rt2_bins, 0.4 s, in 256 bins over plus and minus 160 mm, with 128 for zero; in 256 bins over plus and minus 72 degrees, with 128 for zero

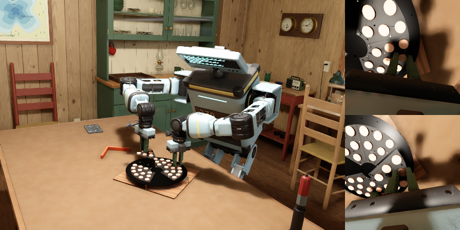R 492 -179 94, 1 0 -100, -22 -98 0, 20. L 417 -22 44, 0 0 -100, -90 43 0, 20. Base. Camera 1582 779 719, -77 -56 -29, -60 80 6

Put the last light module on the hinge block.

0 128 128 128 128 128 128 255 128 128 128 127 128 128 174 128 128 128
